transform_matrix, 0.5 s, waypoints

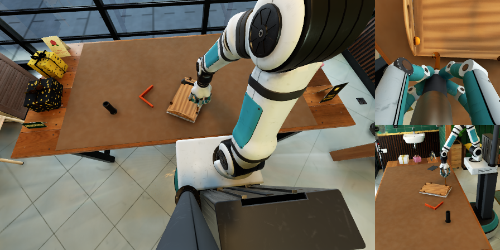R 421 72 155, -3 5 -100, 17 -99 -5, 20, tips 0 -22 143, 17 -7 141, 10 12 140, -10 13 141, -19 -7 143. Base. Camera -1 182 836, 38 -4 -92, -10 -100 0
matrix: 0.986 0.165 -0.031 0.421 0.166 -0.985 0.046 0.072 -0.023 -0.050 -0.998 0.155; gripper: 0.020; thumb: 0.000 -0.022 0.143; index: 0.017 -0.007 0.141; middle: 0.010 0.012 0.140; ring: -0.010 0.013 0.141; little: -0.019 -0.007 0.143
base: 0.000 0.000 0.000

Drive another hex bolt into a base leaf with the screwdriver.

matrix: 0.986 0.165 -0.031 0.421 0.166 -0.985 0.046 0.072 -0.023 -0.051 -0.998 0.151; gripper: 0.005; thumb: -0.001 -0.002 0.131; index: -0.006 -0.002 0.126; middle: -0.002 -0.006 0.124; ring: 0.002 -0.005 0.126; little: 0.007 -0.003 0.126
